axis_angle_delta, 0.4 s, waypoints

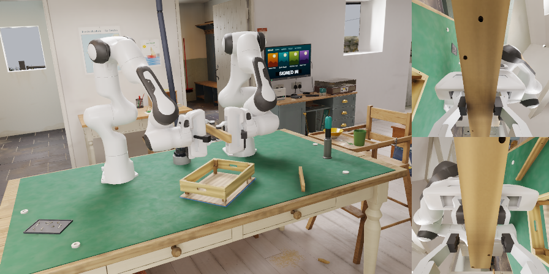R 458 -7 280, 0 100 0, 0 0 -100, 60. L 494 9 280, 0 -100 1, 1 1 100, 34. Camera 1746 -580 650, -89 37 -27, 40 91 -6

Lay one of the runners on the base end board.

right position: 0.9 -6.8 0.0; rotation: -1.00 -0.01 0.02 8.6
left position: -2.1 4.3 -2.3; rotation: 0.94 0.35 0.05 16.9; gripper: 2.4
